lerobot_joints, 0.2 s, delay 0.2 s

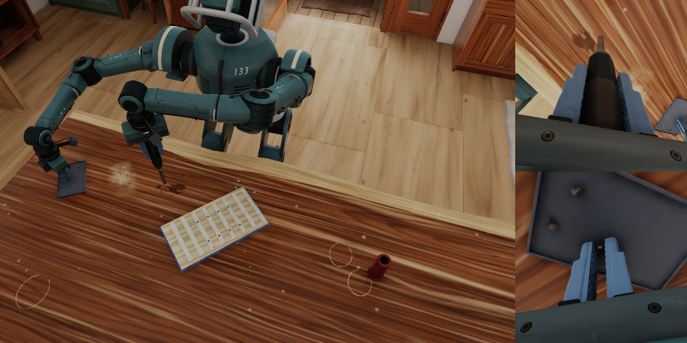R joints 54 70 -60 77 -101 84 -153, 456 -508 15, 0 -1 -100, 36 93 -1, 10. L joints 111 -4 -89 69 -69 97 116, 429 -98 270, 0 0 -100, 65 -76 0, 28. Torso joints 306. Base. Camera 978 407 1072, -57 -20 -80, -32 95 -1
{"right_j1.pos": 54.5, "right_j2.pos": 69.9, "right_j3.pos": -59.7, "right_j4.pos": 77.4, "right_j5.pos": -100.7, "right_j6.pos": 84.0, "right_j7.pos": -153.4, "right_grip.pos": 9, "left_j1.pos": 111.5, "left_j2.pos": -4.5, "left_j3.pos": -88.5, "left_j4.pos": 69.2, "left_j5.pos": -69.2, "left_j6.pos": 97.1, "left_j7.pos": 115.6, "left_grip.pos": 26, "t1.pos": 305.5, "forward.pos": 0.0, "left.pos": 0.0, "turn_left.pos": 0.0}

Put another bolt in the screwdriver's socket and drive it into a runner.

{"right_j1.pos": 55.3, "right_j2.pos": 68.3, "right_j3.pos": -59.7, "right_j4.pos": 74.7, "right_j5.pos": -101.2, "right_j6.pos": 84.4, "right_j7.pos": -154.8, "right_grip.pos": 9, "left_j1.pos": 111.6, "left_j2.pos": -4.6, "left_j3.pos": -88.5, "left_j4.pos": 69.1, "left_j5.pos": -69.2, "left_j6.pos": 97.2, "left_j7.pos": 115.5, "left_grip.pos": 0, "t1.pos": 305.5, "forward.pos": 0.0, "left.pos": -0.1, "turn_left.pos": 0.0}
